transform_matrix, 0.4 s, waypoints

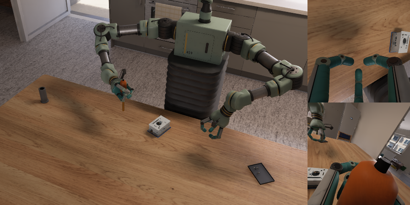R 516 -231 219, 61 79 2, 79 -60 -11, 0, tips 0 0 136, -14 -15 80, 1 -1 86. L 478 188 103, 13 -39 -91, 23 -88 41, 26, tips 0 21 132, 18 -11 132, -18 -11 132. Base. Camera 1637 313 1158, -74 -27 -61, -37 93 4
right matrix: 0.076 0.788 0.610 0.516 -0.083 -0.605 0.792 -0.231 0.994 -0.111 0.019 0.219; gripper: 0.000; thumb: 0.000 0.000 0.136; index: -0.014 -0.015 0.080; middle: 0.001 -0.001 0.086
left matrix: 0.964 0.228 0.134 0.478 0.263 -0.883 -0.388 0.188 0.030 0.410 -0.912 0.103; gripper: 0.026; thumb: 0.000 0.021 0.132; index: 0.018 -0.011 0.132; middle: -0.018 -0.011 0.132
base: 0.000 0.000 0.000

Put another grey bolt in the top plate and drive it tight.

right matrix: 0.080 0.790 0.608 0.516 -0.080 -0.603 0.794 -0.236 0.994 -0.112 0.015 0.219; gripper: 0.002; index: 0.020 0.003 0.021; middle: -0.013 0.014 0.020
left matrix: 0.996 0.052 0.075 0.503 0.067 -0.974 -0.218 0.300 0.062 0.222 -0.973 0.105
